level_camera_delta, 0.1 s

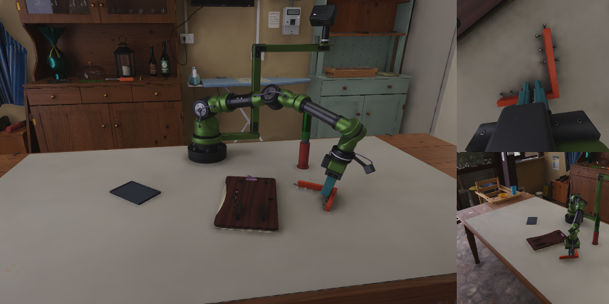R 318 480 888, -22 97 10, 46 1 89, 11. Camera 507, 0 36 93, 100 0 0

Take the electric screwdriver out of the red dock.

R500487501500500500500
